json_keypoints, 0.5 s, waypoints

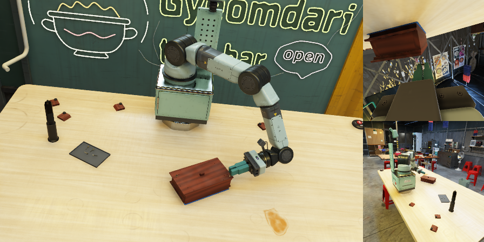R 434 216 863, 41 -90 -16, 91 41 -1, 6. Camera 1511 -35 1917, -79 2 -61, -4 99 9
{"arm": {"points": [385.6, 324.4, 882.3, 422.3, 211.1, 863.0, 446.2, 221.9, 862.8]}}

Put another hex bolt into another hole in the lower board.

{"arm": {"points": [374.1, 319.2, 880.3, 413.5, 207.1, 860.9, 431.9, 215.4, 860.8]}}
